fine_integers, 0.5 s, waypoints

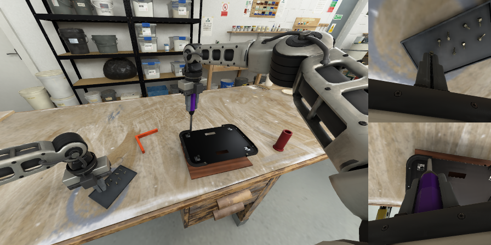R 576 -232 220, 0 1 -100, 26 -97 -1, 29. L 445 166 36, 1 -1 -100, 14 -99 1, 2. Base. Head -20 35. Camera 123 -30 485, 77 -28 -57, -34 -94 0
57637,-23175,22027,-31084,-4142,-3,2863,44483,16590,3640,31251,2161,199,162,0,0,0,-3505,6120

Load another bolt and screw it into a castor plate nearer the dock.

57635,-23178,22126,-31095,-4146,-21,23,43944,12177,5391,30156,-2581,2043,26,-1,-10,-3,-3491,6119
